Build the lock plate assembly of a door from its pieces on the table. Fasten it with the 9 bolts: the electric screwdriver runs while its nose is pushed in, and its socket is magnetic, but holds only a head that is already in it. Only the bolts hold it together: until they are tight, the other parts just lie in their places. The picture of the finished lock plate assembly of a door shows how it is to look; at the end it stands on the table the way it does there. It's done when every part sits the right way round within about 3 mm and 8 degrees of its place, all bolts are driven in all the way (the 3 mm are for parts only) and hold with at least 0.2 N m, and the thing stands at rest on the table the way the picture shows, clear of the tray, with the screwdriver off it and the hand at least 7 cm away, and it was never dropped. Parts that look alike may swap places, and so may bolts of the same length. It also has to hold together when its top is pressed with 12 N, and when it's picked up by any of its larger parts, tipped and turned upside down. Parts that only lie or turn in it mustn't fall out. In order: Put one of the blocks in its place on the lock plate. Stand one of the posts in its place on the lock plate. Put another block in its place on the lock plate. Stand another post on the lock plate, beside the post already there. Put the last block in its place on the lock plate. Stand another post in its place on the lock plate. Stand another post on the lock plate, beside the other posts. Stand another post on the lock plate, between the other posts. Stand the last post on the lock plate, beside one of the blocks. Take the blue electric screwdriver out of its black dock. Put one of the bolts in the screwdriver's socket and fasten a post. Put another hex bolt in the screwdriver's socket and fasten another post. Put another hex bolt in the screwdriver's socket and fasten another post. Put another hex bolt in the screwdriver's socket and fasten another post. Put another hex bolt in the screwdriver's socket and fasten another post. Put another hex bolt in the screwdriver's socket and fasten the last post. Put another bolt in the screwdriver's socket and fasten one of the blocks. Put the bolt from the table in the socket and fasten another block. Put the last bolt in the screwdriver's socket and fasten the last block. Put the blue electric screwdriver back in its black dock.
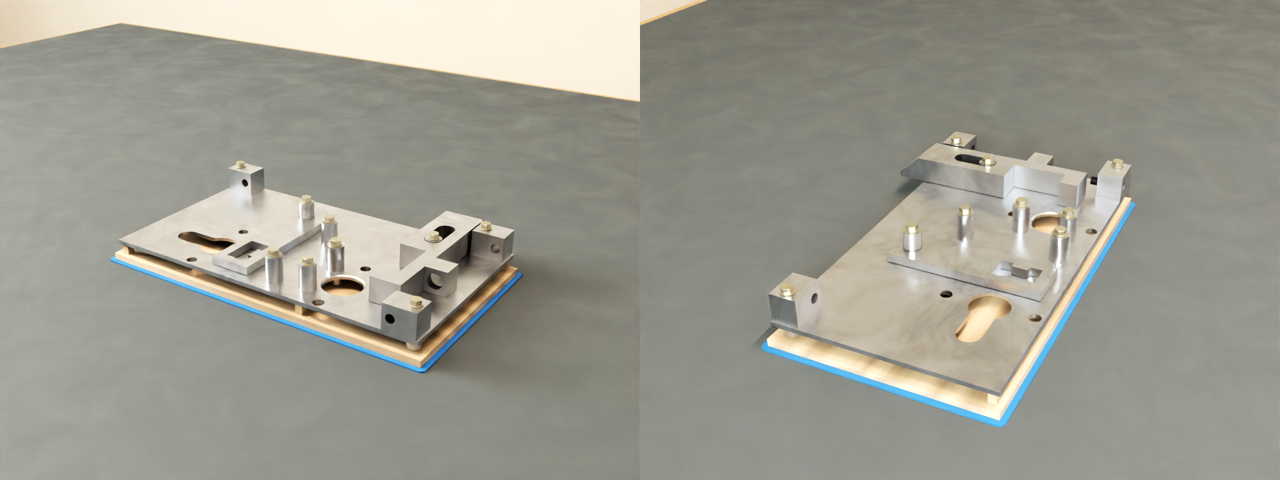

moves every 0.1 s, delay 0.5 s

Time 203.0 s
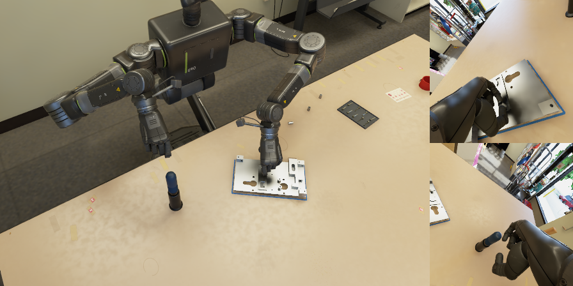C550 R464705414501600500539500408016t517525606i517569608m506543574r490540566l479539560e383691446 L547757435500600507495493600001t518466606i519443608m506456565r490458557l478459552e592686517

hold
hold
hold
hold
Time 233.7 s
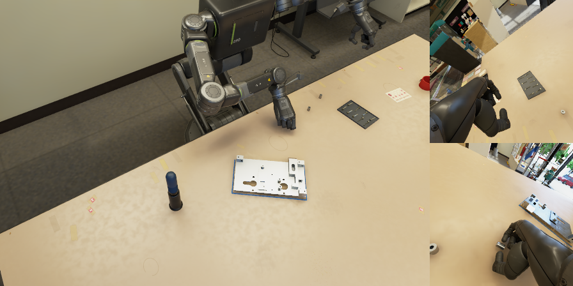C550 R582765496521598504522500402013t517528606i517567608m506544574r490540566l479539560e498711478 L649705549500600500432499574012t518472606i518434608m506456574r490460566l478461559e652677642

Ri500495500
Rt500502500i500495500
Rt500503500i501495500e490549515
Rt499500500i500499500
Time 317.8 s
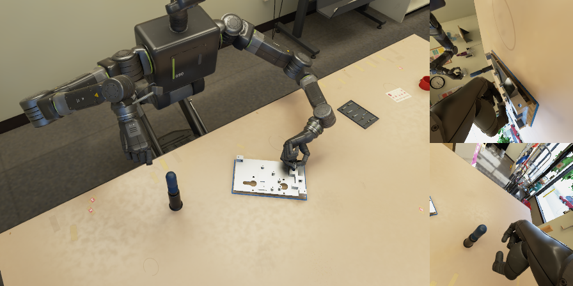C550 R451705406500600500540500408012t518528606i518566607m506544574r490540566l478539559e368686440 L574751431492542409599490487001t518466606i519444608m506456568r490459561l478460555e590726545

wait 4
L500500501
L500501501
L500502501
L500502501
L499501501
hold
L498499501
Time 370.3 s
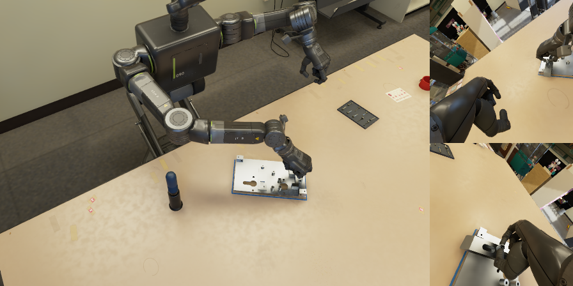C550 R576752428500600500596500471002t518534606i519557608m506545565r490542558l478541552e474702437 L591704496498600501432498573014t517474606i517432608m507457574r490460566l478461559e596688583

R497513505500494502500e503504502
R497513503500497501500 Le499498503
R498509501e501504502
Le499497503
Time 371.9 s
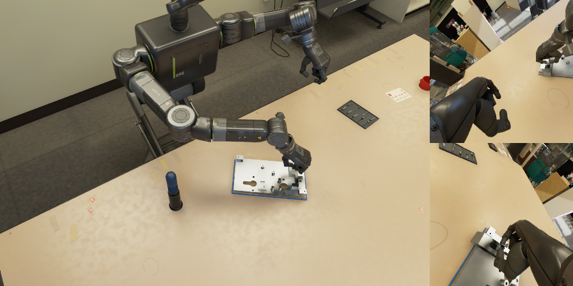C550 R575754432493600499599507490002t518534606i519557608m506545565r490542558l478541552e476702439 L591705496498600501432498573014t517474606i517432608m507457574r490460566l478461559e596688583

hold
hold
hold
hold
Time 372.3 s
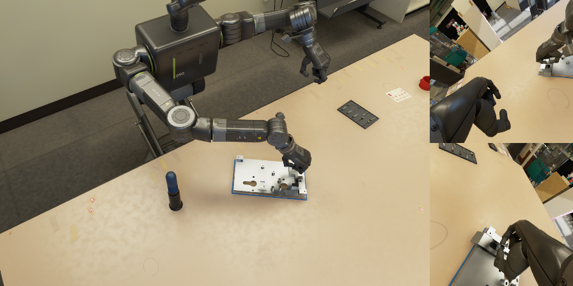C550 R575753432493600499599507490002t518534606i519557608m506545565r490542558l478541552e476702439 L591704496498600501432499573014t517474606i517432608m507457574r490460566l478461559e596688584

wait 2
R499499500
R499500499500500501500
R499502499
R499502500
R499501500
R500499500
R500499500
R500499500
R500500500500500499500
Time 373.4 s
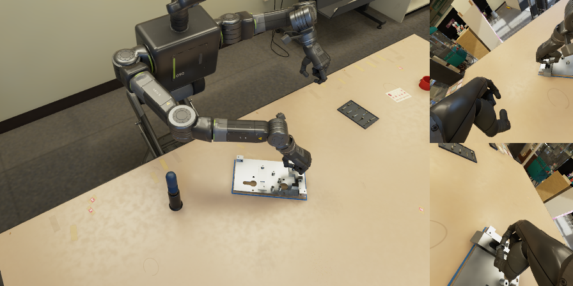C550 R575754431492600500599508490002t518534606i519557608m506545565r490542558l478541552e476702439 L591704496498600501432499573014t517474606i517432608m507457574r490460566l478461559e596688584

R499500501499500495500
R497500500499500492500
R497501500499500491500
R497500500500500493500
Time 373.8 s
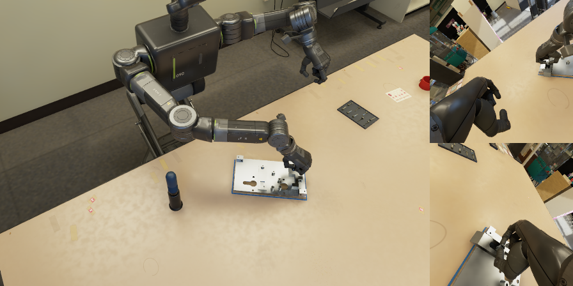C550 R575754431492600499599508490002t518534606i519557608m506545565r490542558l478541552e477702440 L591704496498600501432499573014t517474606i517432608m507457574r490460566l478461559e596688583

R498500501
R499500501
hold
hold
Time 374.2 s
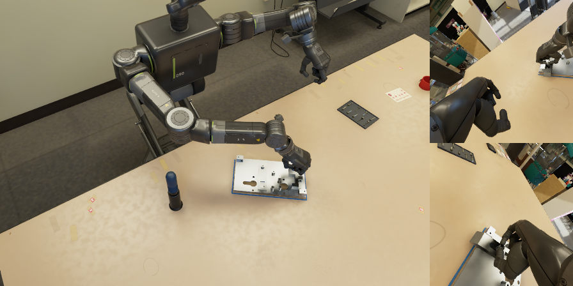C550 R575755431499600498599500490002t518534606i519557608m506545565r490542558l478541552e472705436 L591704496498600501432499573014t517474606i517432608m507457574r490460566l478461559e596688583

hold
hold
hold
hold
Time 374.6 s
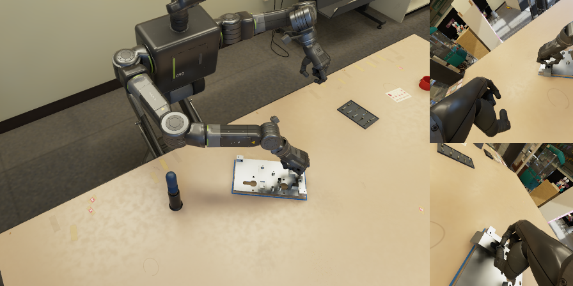C550 R575756431504600499599496490002t518534606i519557608m506545565r490542558l478541552e471706435 L591704496498600501432499573014t517474606i517432608m507457574r490460566l478461559e596688584

hold
hold
hold
hold
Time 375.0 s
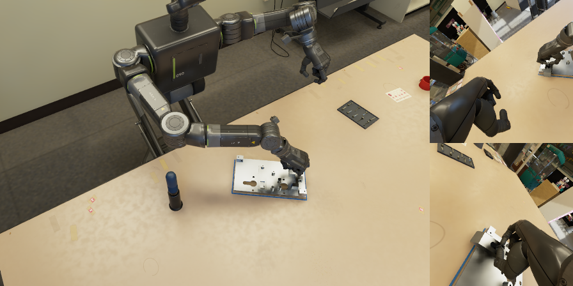C550 R575756431504600499599496490002t518534606i519557608m506545565r490542558l478541552e471706435 L591704496498600501432499573014t517474606i517432608m507457574r490460566l478461559e596688584

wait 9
R498497500
R498494501
R498492500
R498493500
R498495500
hold
hold
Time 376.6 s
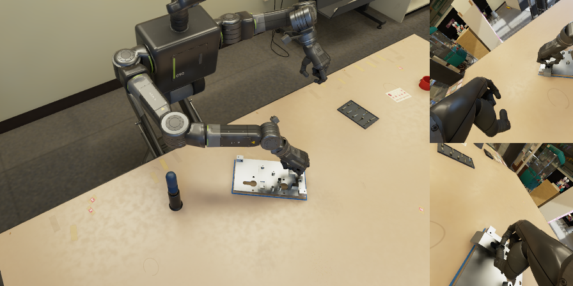C550 R575755431504600499599496490002t518534606i519557608m506545565r490542558l478541552e470706435 L591704496498600501432499573014t517474606i517432608m507457574r490460566l478461559e596688584

hold
hold
hold
hold
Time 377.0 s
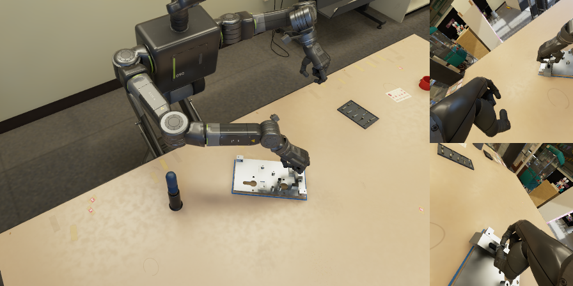C550 R575753431504600499599496490002t518534606i519557608m506545565r490542558l478541552e470704435 L591704496498600501432499573014t517474606i517432608m507457574r490460566l478461559e596688584

hold
Ri500497499
hold
hold
Rt501505498i501496498
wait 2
Rt500504498
R499499500
R499500500500500503500
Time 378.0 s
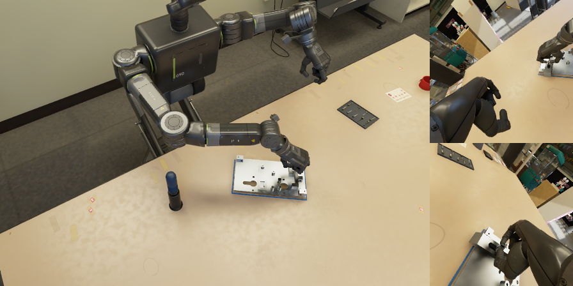C550 R575753431504600499599496490002t518534606i518557608m506545565r490542558l478541552e470704435 L591704496498600501432499573014t517474606i517432608m507457574r490460566l478461559e596688584

R500501501500500507500
R500500501501500509500
R500500501501500508500
R499500500500500505500
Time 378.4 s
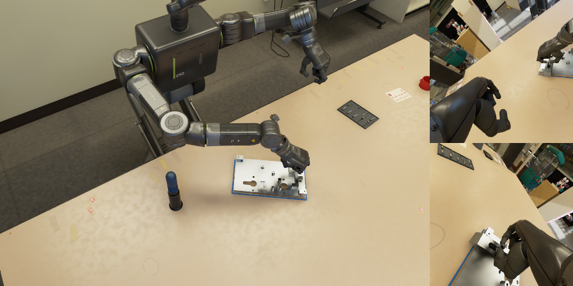C550 R575753431504600499599496490001t518535606i519557608m506545565r490542558l478541552e470704435 L591704496498600501432499573014t517474606i517432608m507457574r490460566l478461559e596688584

R499501501500500502500
R499501500
R500501501500500500500
hold
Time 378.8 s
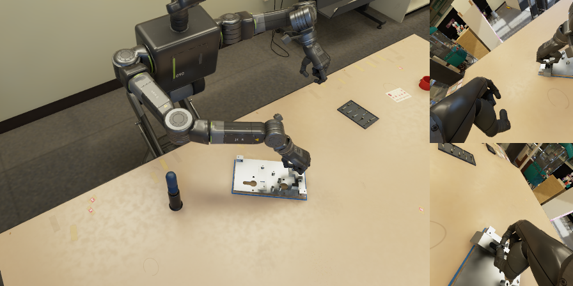C550 R575754431494600500599506490001t518535606i519557608m506545565r490542558l478541552e476702439 L591704496498600501432499573014t517474606i517432608m507457574r490460566l478461559e596688584

R500499501
R499499500500500497500
R498500500499500493500
R497501500499500491500
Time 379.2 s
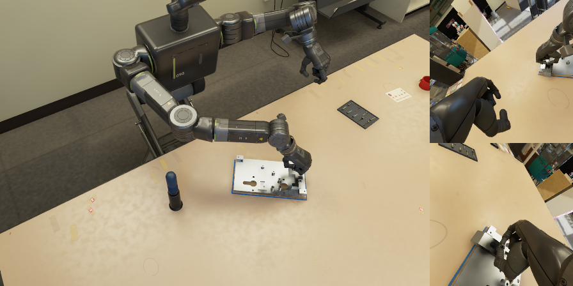C550 R575755431491600500599509490001t518535606i519557608m506545565r490542558l478541552e477702440 L591704496498600501432499573014t517474606i517432608m507457574r490460566l478461559e596688583

R497501501499500492500
R498500501500500495500e492501494
R498500501 Le499497503
hold
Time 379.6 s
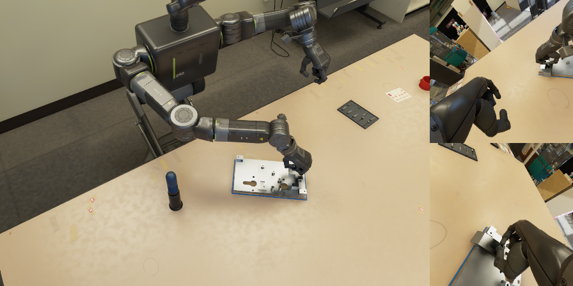C550 R575755431493600500599507490002t518534606i519557608m506545565r490542558l478541552e475704439 L591704496498600501432499573014t517474606i517432608m507457574r490460566l478461559e596688583

hold
hold
hold
Ri500495498
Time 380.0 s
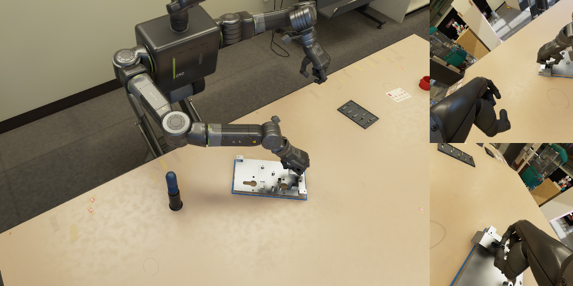C550 R575756431502600498599497490001t518534606i519557608m506545565r490542558l478541552e471705436 L591704496498600501432498573014t517474606i517432608m507457574r490460566l478461559e596688583

hold
hold
hold
R499499500
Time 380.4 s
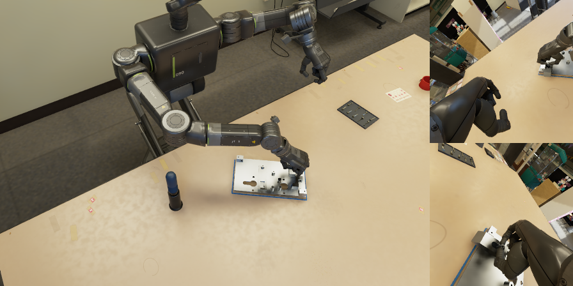C550 R575756431503600499599497490001t518534606i519557608m506545565r490542558l478541552e471704436 L591705496498600501432498573014t517474606i517432608m507457574r490460566l478461559e595687584

hold
hold
hold
Rt500504499
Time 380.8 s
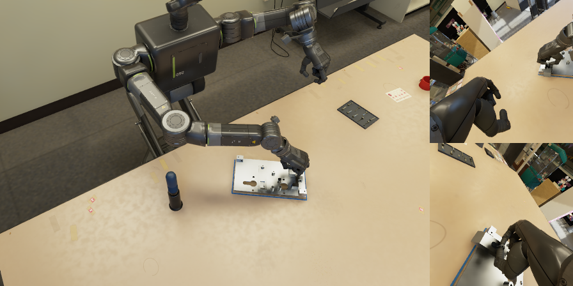C550 R575756431503600499599497490001t518534606i518557608m506545565r490542558l478541552e471704436 L591704496498600501432499573014t517474606i517432608m507457574r490460566l478461559e595687584

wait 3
Rt501503499i501497499
Rt500501500i500499500
Rt500499500i500501500
Rt500498500i500501500
Rt500498500i500502499
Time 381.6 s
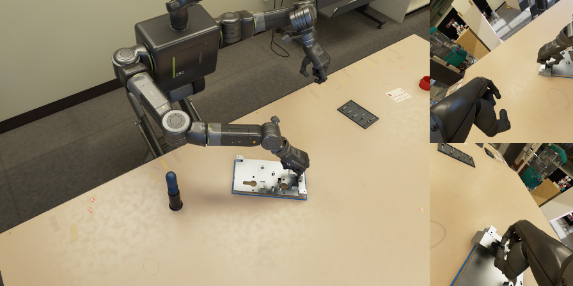C550 R575756431503600499599497490001t518534606i518556608m506545565r490542558l478541552e471704436 L591704496498600501432499573014t517474606i517432608m507457574r490460566l478461559e595687584

Rt500497500i500503499
Rt500495500i499507499m500499502r500500502l500500502
Rt500497500m500499505r500498503l500500503
Rm500500506r500499506l501498505
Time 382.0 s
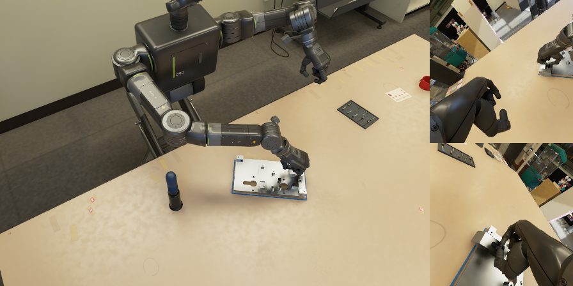C550 R575756431503600499599497490003t518533607i518558609m506545565r490542558l478541552e471704436 L591704496498600501432499573014t517474606i517432608m507457574r490460566l478461559e595687584

Rm500500506
Rm500500504r500500504
Rm500499503l500500502
Rm500500502r500500502l500500502
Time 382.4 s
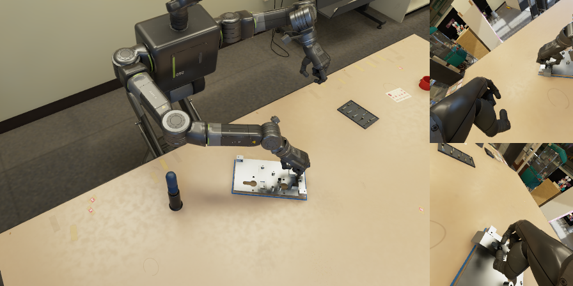C550 R575756431503600499599497490008t518530607i518561608m506545565r490542558l478541553e471704436 L591704496498600501432499573014t517474606i517432608m507457574r490460566l478461559e595687584

hold
Rt499501500
hold
hold
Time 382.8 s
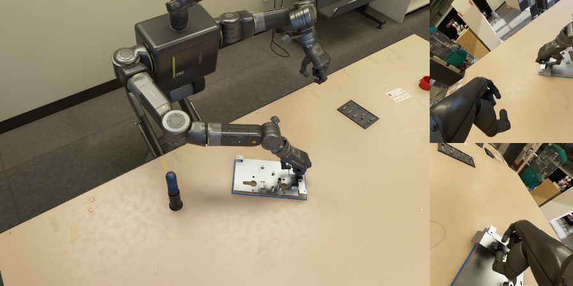C550 R575756431503600499599497490011t518528607i517565608m506544572r490540564l479539558e471704436 L591704496498600501432499573014t517474606i517432608m507457574r490460566l478461559e595687584

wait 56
R499496500
R498488501
R498479501
R498470500
R498463500500502500500
R497455500500504500500
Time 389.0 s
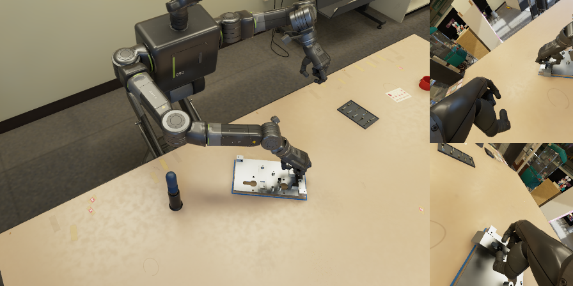C550 R575756431503600499599497490010t517529607i517565608m506544574r490540566l479539559e471704436 L591704496498600501432499573014t517474606i517432608m507457574r490460566l478461559e595687584

R495450500500506500500
R490448500500510500500
R483451498500513500500e490469493
R475457496500516500500
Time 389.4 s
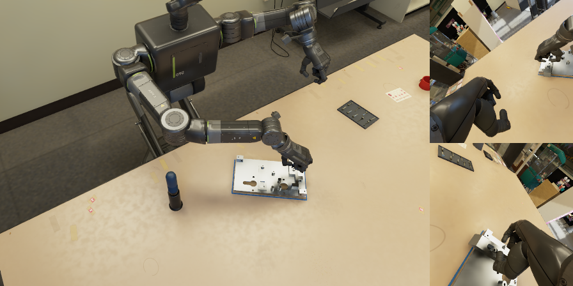C550 R575746431503600499599497490010t517529607i517565608m506544574r490540566l479539559e471699435 L591704496498600501432499573014t517474606i517432608m507457574r490460566l478461559e595687584

R469466494501518501500
R464472493501519501500
R460477492501519501500
R456482491501519501500e470484489
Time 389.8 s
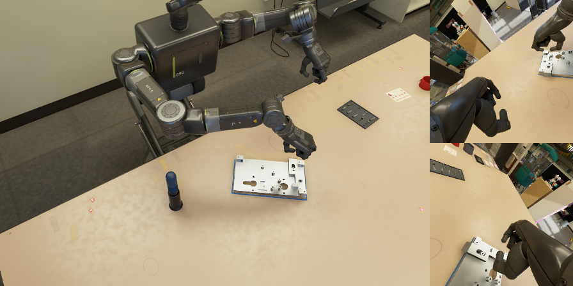C550 R573729431503600498598497481010t517529607i517565608m506544574r490540566l479539559e469691434 L591704496498600501432499573014t517474606i517432608m507457574r490460566l478461559e595687584

R453485491500519501500
R448489490500518501500
R446492490501516501500
R446495489501515501500e460496492
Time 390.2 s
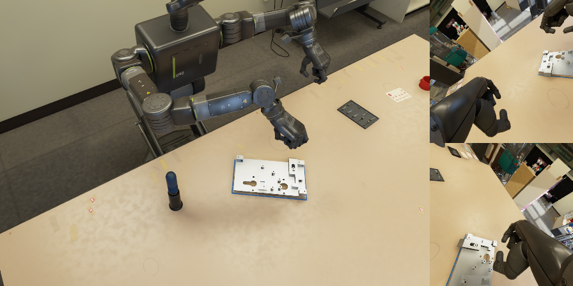C550 R559713428502600498588498453010t517529607i517565608m506544574r490540566l479539559e457679428 L591704496498600501432499573014t517474606i517432608m507457574r490460566l478461559e596687584

R446497489501514501500
R445497490501512501500
R444498490501511501500
R445496489501510501500e455499500
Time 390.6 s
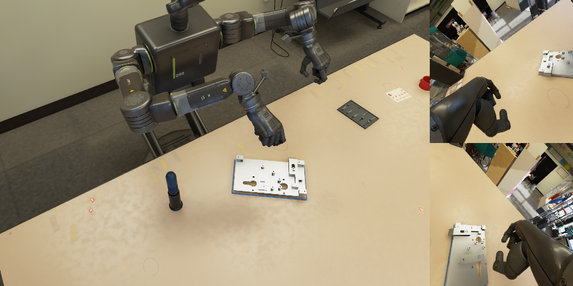C550 R540707424502600498573498432010t517529607i517565608m506544574r490540566l479539559e442674423 L591704496498600501432499573014t517474606i517432608m507457574r490460566l478461559e596687584

R446496489501509501500 Le500500500
R447497490501508501500e454503505
R447495491500506500500 Le499496502
R446501490501505501500e453512510
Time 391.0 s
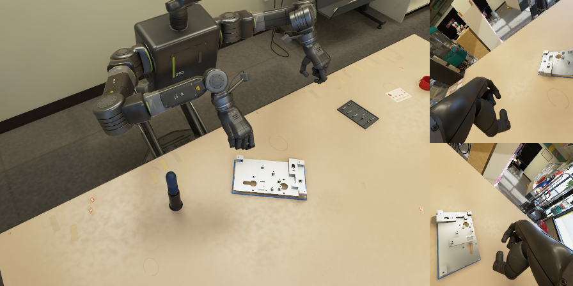C550 R520706420501600499560498420010t517529607i517565608m506544574r490540566l479539559e428674421 L591704496498600501432498573014t517474606i517432608m507457574r490460566l478461559e595687584

R446495489500505500500
R447501490501504501500
R449497489500503501500
R450499491500502501500
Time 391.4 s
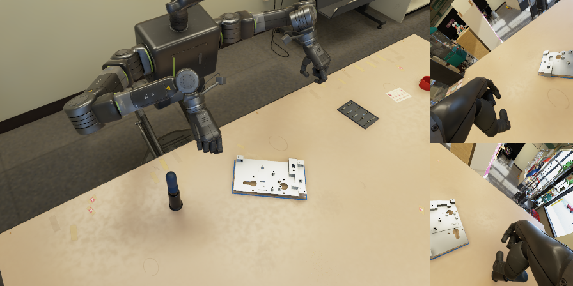C550 R495705415501600499547499412010t517529607i517565608m506544574r490540566l479539559e403675423 L591705496498600501432499573014t517474606i517432608m507457574r490460566l478461559e596688584

R454500493
R460500494
R469500494500501500500
R483499497
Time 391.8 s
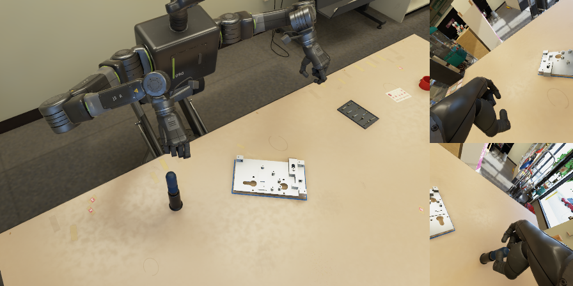C550 R473704410501600500541499409010t517529607i517565608m506544574r490540566l479539559e383680431 L591704496498600501432499573014t517474606i517432608m507457574r490460566l478461559e596688584

R495499499
hold
hold
hold
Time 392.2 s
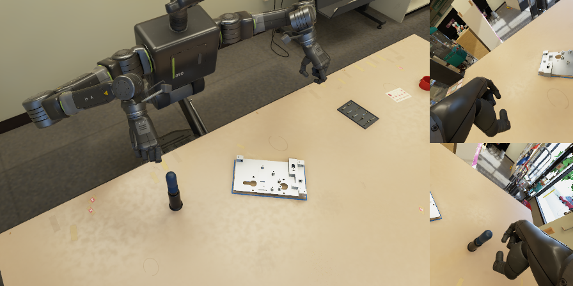C550 R454704407501600499540499408010t517529607i517565608m506544574r490540566l479539559e369685440 L591704496499600501432499573014t517474606i517432608m507457574r490460566l478461559e596688584

hold
hold
hold
hold
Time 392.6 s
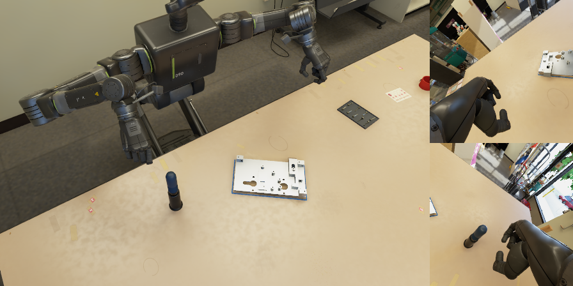C550 R452704406501600499539499408010t517529607i517565608m506544574r490540566l479539559e368685441 L591704496499600501432499573014t517474606i517432608m507457574r490460566l478461559e596688584

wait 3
R501497501 L499497501
R501490502 L499490502499500499500
R500481502e503490499 L499480502e498490499
R500473502e503483500 L499473502e497482498
R499469502499500500500e503478502 L499469502e496477498
R499470501e503478502 L499470501e496478497
R500471500e504479501 L500471500e496479496
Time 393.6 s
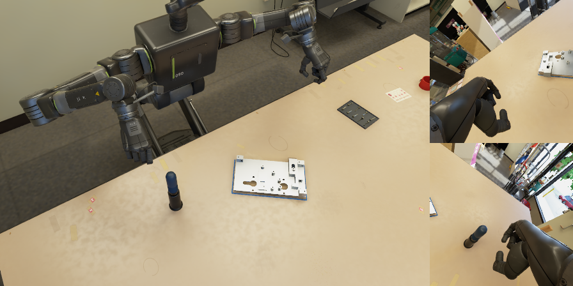C550 R452703407501600499539499408010t517529607i517565608m506544574r490540566l479539559e369684440 L591703496499600500432499573014t517474606i517432608m507457574r490460566l478461559e596687583

R501474499e505482501 L501474499e496482495
R501479499501500500500 L501478499e496487495
R501485499e507495500 L500485499
Re508507498 L500494499501500500500e497502493
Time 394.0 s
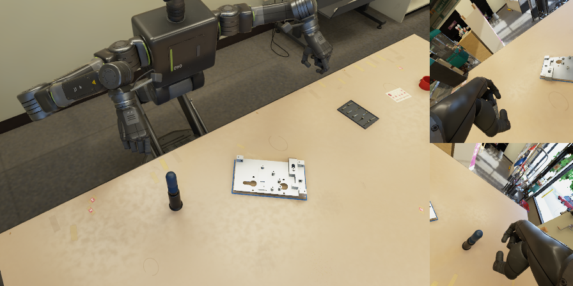C550 R452692407501600499539498408010t517529607i517565608m506544574r490540566l479539559e370678440 L590692497499600500432500573014t517474606i517432608m507457574r490460566l478461559e595681583

hold
R500501500500500501500
hold
hold
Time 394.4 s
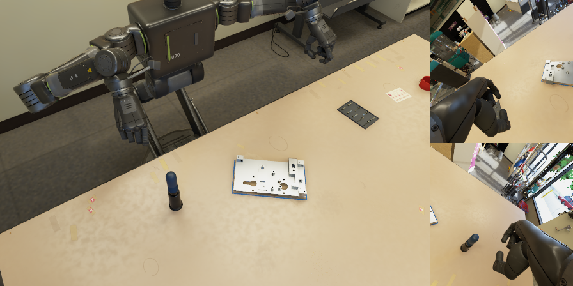C550 R452682407501600499539499408010t517529607i517565608m506544574r490540566l479539559e371670440 L591682497499600500432500573014t517474606i517432608m507457574r490460566l478461559e594673581

hold
hold
hold
hold
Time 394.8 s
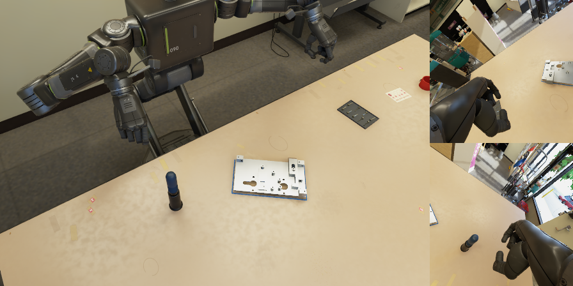C550 R452682406500600500539500408010t517529607i517565608m506544574r490540566l479539559e374672439 L591681496499600501432499573014t517474606i517432608m507457574r490460566l478461559e594674579

hold
Rt507503502i500501500m500500502
Rt527515502i501505499m499503509r499500505l500500502
Rt543532495i503509498m498517525r498507520l498502509
Rt542547481i504512498m498530529r497522532l495511522
Rt521554469i503510498m499530523r497530531l492522525
Rt505538475i503506499m500525513r499527519l491522519
Rt496519487m500514506l493517508
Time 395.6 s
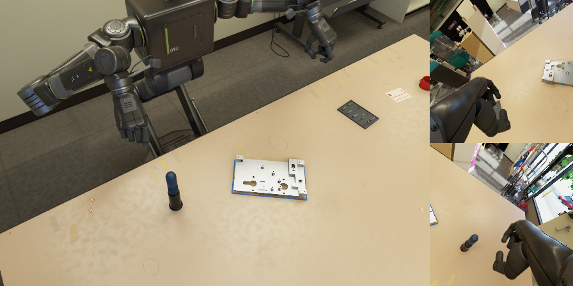C550 R452681406500600500539500408009t521530608i517566608m506544575r490540566l479539560e374671439 L591681496499600501432499573014t517474606i517432608m507457574r490460566l478461559e594674579

Rt496506497r500510503l497510504
Rt497502500l498506503
Rt499501500
R501501500501499499500
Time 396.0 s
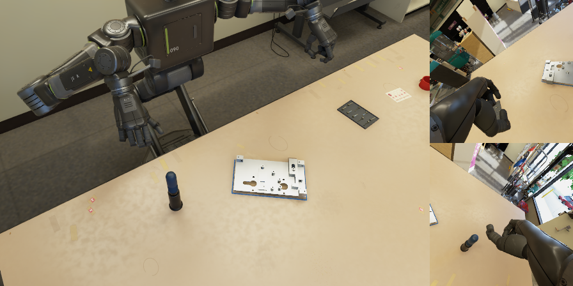C550 R452681406500600500539500408000t570584587i521579605m504574607r487564601l473554584e374671439 L591681496499600501432499573014t517474606i517432608m507457574r490460566l478461559e594674579

R505505501505496498500
R510512502511493497500e506510498
R516518502516489495500 Le499502500
R521522503520485491500e510519496
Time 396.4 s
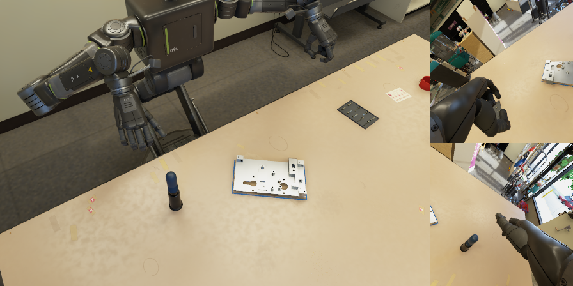C550 R452681406500600500539500408000t565595580i523580605m504584611r487577606l468568591e374671439 L591681496499600501432499573014t517474606i517432608m507457574r490460566l478461559e594674579

R525525504524483486500
R528525503527484481500e513530498
R527521499528486475500
R524522495528490470500
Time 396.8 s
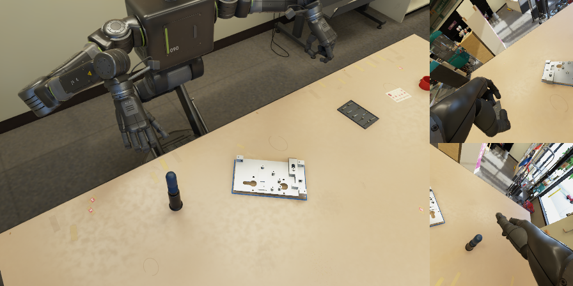C550 R456685407503599511546508412000t565595580i523580605m504584611r487578606l468569591e376675439 L591681497499600501432499573014t517474606i517432608m507457574r490460566l478461559e593673579

R518521487526497466500
R511521478524503465500
R502524471522510466500
R493529466519515470500e504537518
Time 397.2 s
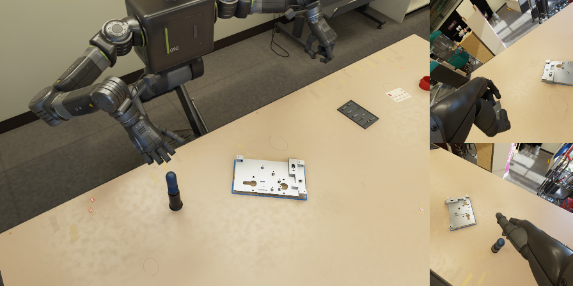C550 R467695410517586547569523432000t565595580i523580605m504584611r487578606l468569591e381686438 L591681496499600501432499573014t517474606i517432608m507457574r490460566l478461559e593675578

R485532466516518475500
R481532468514519480500e500526518
R480531474511518485500
R483525481508514490500e499514512
